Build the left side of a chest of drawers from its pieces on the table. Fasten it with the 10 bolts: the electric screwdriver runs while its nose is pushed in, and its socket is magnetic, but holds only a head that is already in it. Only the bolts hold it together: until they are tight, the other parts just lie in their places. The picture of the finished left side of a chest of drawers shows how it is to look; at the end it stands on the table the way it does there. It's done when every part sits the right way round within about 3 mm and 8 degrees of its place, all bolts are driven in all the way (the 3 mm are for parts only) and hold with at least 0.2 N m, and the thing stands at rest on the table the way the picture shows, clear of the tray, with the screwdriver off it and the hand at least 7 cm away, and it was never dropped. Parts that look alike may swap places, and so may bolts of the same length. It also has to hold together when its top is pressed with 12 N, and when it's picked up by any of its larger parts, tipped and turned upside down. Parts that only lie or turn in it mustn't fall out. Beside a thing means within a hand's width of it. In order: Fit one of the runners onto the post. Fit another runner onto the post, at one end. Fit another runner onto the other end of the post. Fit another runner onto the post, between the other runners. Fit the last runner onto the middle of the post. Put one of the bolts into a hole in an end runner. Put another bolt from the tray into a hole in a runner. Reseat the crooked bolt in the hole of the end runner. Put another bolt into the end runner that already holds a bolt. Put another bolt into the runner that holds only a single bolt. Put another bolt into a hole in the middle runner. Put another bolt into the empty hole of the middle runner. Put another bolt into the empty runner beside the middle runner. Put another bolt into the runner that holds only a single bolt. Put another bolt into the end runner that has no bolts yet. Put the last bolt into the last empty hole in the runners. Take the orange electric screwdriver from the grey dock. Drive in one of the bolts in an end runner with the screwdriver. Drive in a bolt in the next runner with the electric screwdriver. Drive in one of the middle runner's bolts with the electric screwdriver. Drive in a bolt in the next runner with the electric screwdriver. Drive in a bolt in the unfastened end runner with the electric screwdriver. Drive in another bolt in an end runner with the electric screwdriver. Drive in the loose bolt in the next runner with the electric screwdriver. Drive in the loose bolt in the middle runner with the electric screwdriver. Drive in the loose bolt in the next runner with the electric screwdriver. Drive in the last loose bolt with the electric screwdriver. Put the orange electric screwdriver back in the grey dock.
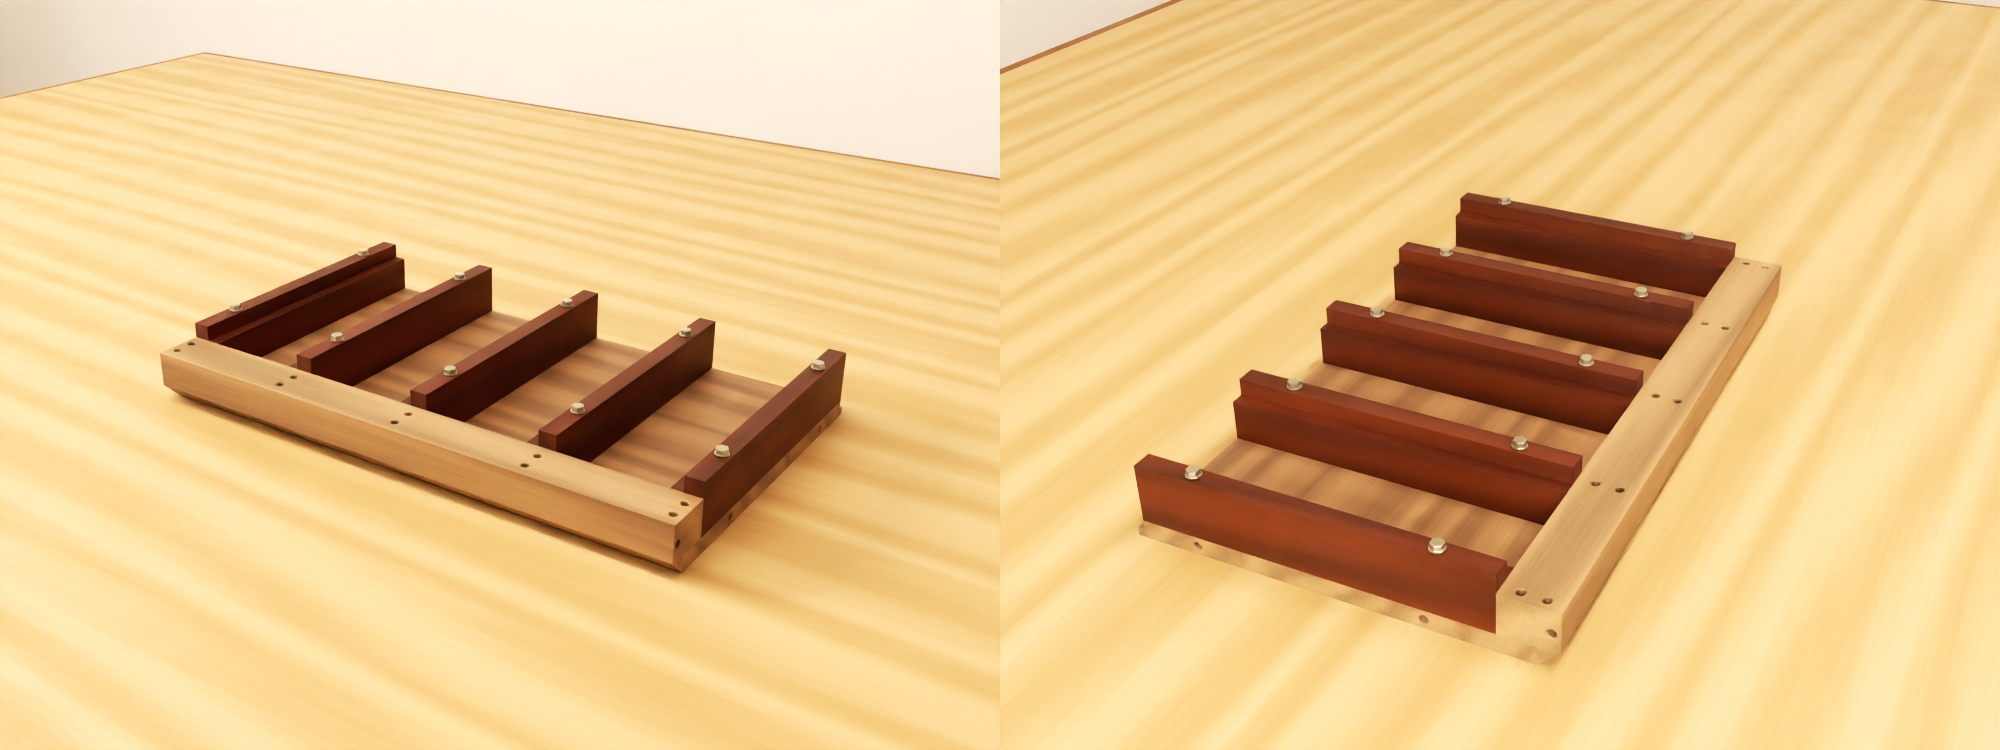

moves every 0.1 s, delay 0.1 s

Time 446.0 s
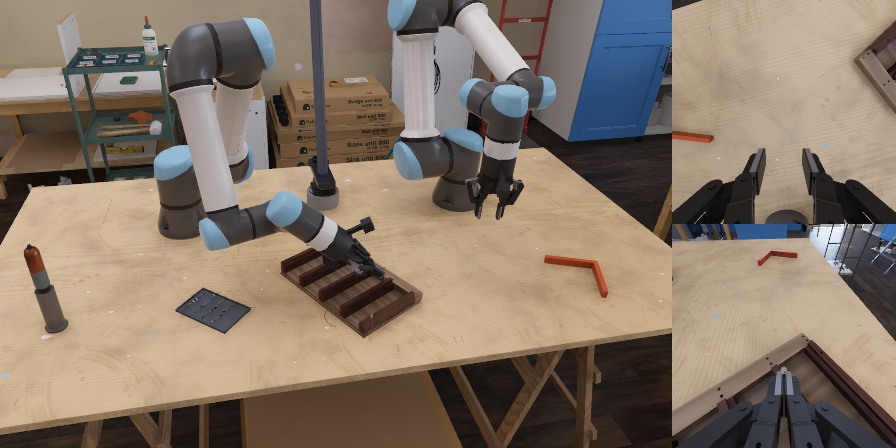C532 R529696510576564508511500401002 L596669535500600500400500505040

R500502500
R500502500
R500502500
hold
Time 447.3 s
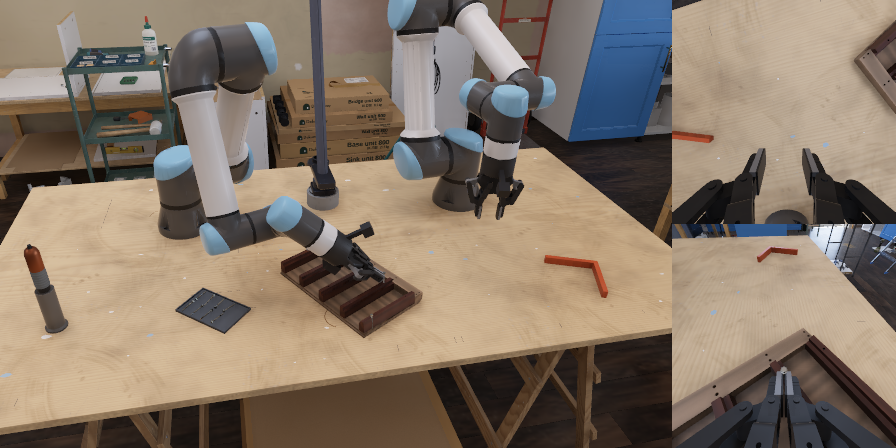C532 R529699510576564508511500401002 L596669535500600500400500505040

hold
hold
hold
hold
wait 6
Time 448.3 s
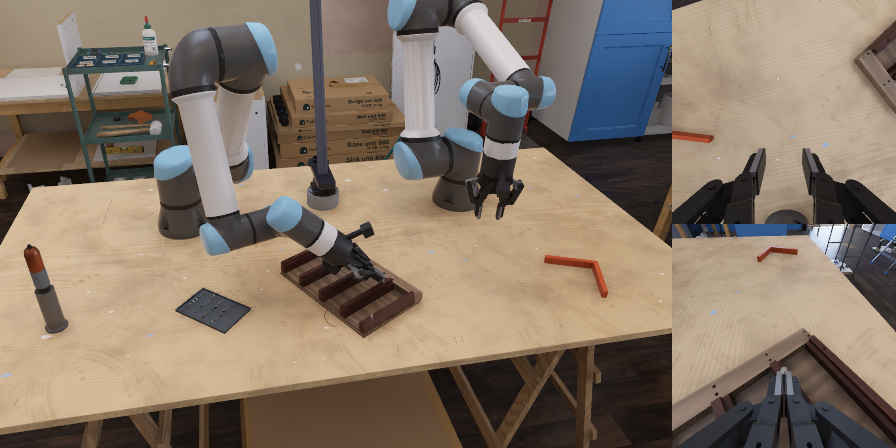C532 R529699510576564508511500401002 L596669535500600500400500505040

hold
hold
hold
hold
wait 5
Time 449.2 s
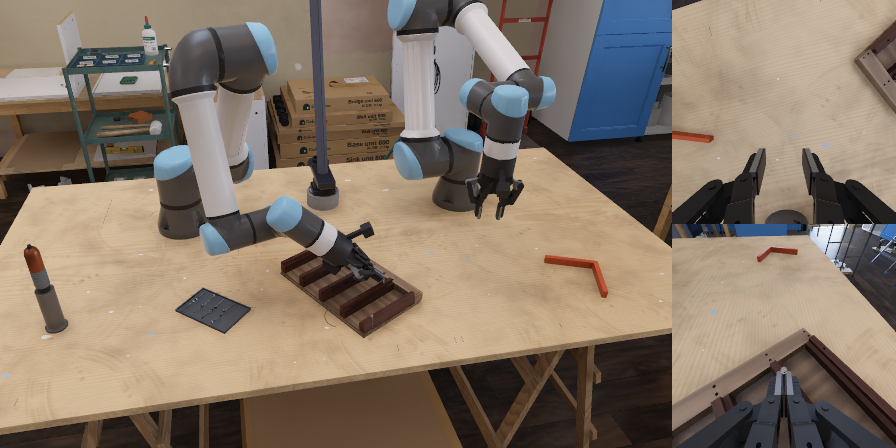C532 R529699510576564508511500401002 L596669535500600500400500505040

hold
hold
hold
hold
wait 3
